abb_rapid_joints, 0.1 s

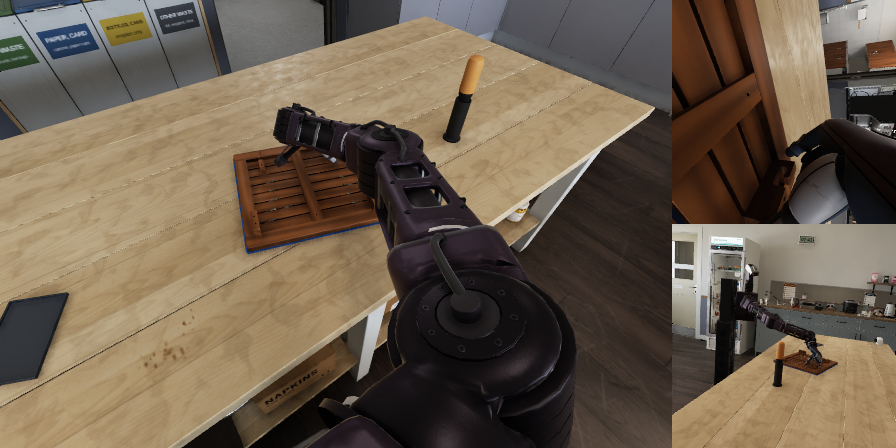R joints 64 51 -74 48 27 -65 36, 542 -572 788, -35 -52 -78, 83 -56 1, 56, tips 12 -7 104, 13 85 105, 5 37 60, -8 34 54, -18 33 48. Torso joints 580. Base. Head -51 50. Camera 100 -63 1297, 41 -50 -77, -77 -63 0
MoveAbsJ [64.0,51.0,-73.8,47.5,27.2,-64.8,35.6], vmax, fine, tool0;
g_MoveTo 55.7;
Set_thumb [12.4,-7.3,104.2];
Set_index [12.9,85.1,105.2];
Set_middle [5.1,36.9,59.9];
Set_ring [-8.5,33.6,53.6];
Set_little [-17.8,32.9,48.4];
Set_torso [580.4];
Set_base [0.0,0.0,0.0];
Set_head [-50.7,50.0];

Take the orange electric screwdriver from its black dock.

g_MoveTo 55.2;
Set_thumb [12.2,-7.4,104.5];
Set_index [12.8,85.5,105.4];
Set_middle [5.2,36.7,62.6];
Set_ring [-8.5,33.8,54.8];
Set_little [-17.8,32.9,50.1];
Set_base [-0.1,-0.1,0.0];
